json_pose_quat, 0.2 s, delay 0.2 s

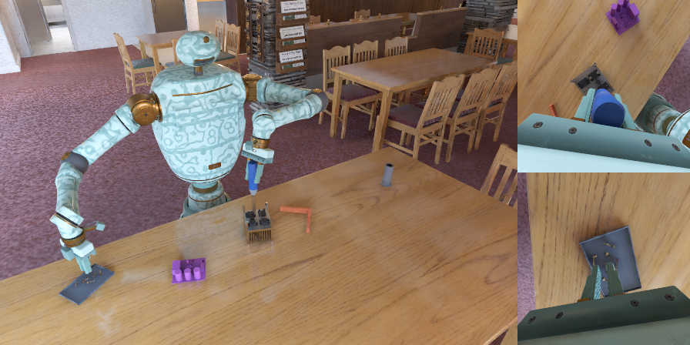R 371 -581 47, 0 0 -100, 89 46 0, 13. L 439 30 237, 12 -31 -94, -94 -35 0, 32. Base. Camera 1409 -492 930, -74 42 -52, 50 86 -2
{"right": {"position": [0.371, -0.581, 0.047], "rotation": [0.002, 0.518, 0.855, 0.001], "gripper": 0.013}, "left": {"position": [0.439, 0.030, 0.237], "rotation": [0.096, 0.809, -0.563, 0.141], "gripper": 0.032}, "base": [0.000, 0.000, 0.000]}

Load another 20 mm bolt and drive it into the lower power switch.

{"right": {"position": [0.372, -0.581, 0.047]}, "left": {"position": [0.439, 0.030, 0.231], "gripper": 0.000}}
